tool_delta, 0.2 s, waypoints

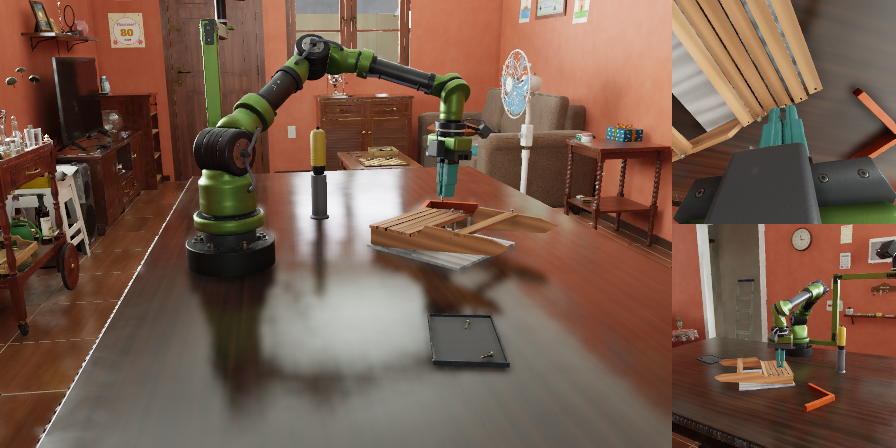R 240 287 1306, -4 100 -4, -51 1 86, 6. Camera 382, 0 27 96, 100 2 0

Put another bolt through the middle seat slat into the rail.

R494501508500500500494
